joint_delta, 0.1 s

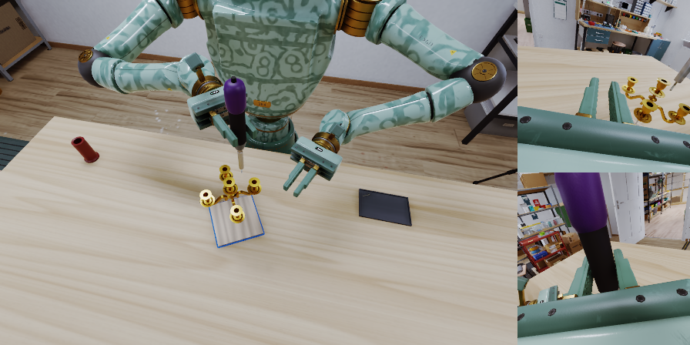R joints 78 35 -78 127 9 -53 -90, 518 34 347, 72 70 0, 70 -72 0, 29. L joints 94 55 -122 130 -18 -68 -45, 525 145 209, 90 -42 -10, -42 -91 0, 16. Torso joints 283. Base. Camera 827 130 690, -56 -12 -82, -21 98 0

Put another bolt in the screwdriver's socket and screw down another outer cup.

R473573504549470530504472 L507508501511507502493497 B500500500
